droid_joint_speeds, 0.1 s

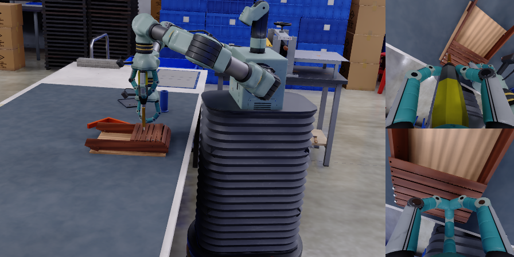R joints 110 0 -112 87 -87 76 -13, 474 89 81, 1 10 -99, -36 -93 -10, 0, tips 0 -7 132, 5 3 132, -6 3 131. L joints 121 39 -102 96 -106 118 -21, 489 217 236, 1 1 -100, 80 -60 1, 26, tips 0 20 145, 16 -15 144, -20 -5 144. Torso joints 218. Base. Camera 488 1777 652, -11 -94 -33, -99 10 5

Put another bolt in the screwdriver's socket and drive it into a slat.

[0.00, 0.00, 0.00, 0.01, 0.00, 0.00, 0.01, 1.00, 0.000, 0.000, 0.000, 0.000, 0.000, 0.000, 0.000, 0.000, 0.000, -0.08, 0.02, -0.01, 0.08, -0.05, -0.06, 0.11, 0.92, 0.000, 0.000, 0.000, 0.000, 0.000, 0.000, 0.000, 0.000, 0.000, 0.000, 0.000, 0.000, 0.00]
